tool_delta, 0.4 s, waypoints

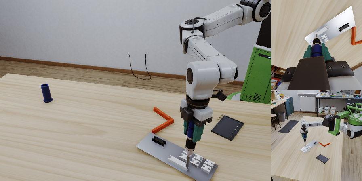R 187 539 589, 1 100 -1, -50 1 86, 33. Base. Camera 721, 0 53 85, 100 0 0

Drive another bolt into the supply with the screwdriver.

R499500506500500500482
